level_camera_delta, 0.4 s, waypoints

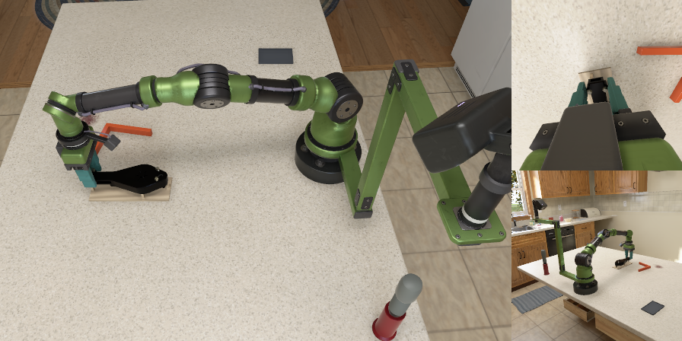R -396 835 683, 0 100 0, 0 0 100, 40. Camera 891, 0 77 64, 100 0 0

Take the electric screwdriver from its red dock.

R500500500500500500512
